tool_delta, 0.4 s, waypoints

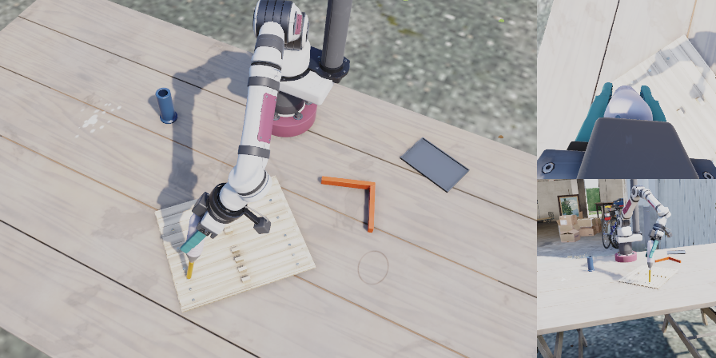R -153 926 476, -51 86 0, 29 17 94, 36. Camera 1091, 0 83 56, 100 0 0

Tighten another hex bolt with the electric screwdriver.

R501500502500500500490
